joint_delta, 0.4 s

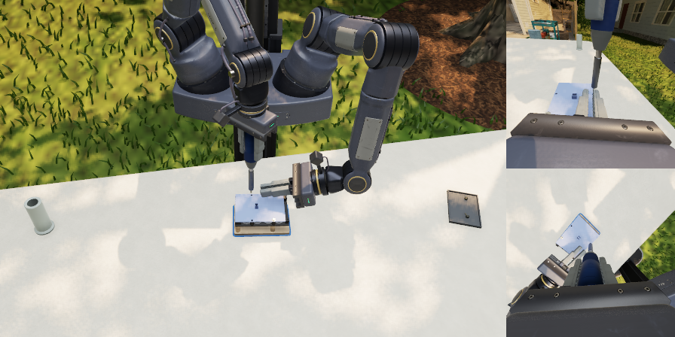R joints -47 43 -20 96 -4 54 71, 428 14 199, -1 0 -100, -60 -80 0, 32. L joints 8 64 -12 100 70 69 15, 435 51 76, -1 -96 -28, -100 1 0, 7. Torso joints 527. Base. Camera 1233 56 920, -72 -3 -69, -5 100 0

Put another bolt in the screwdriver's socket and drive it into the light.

R504507501503501489499468 L500500500500500500500501 B500500500
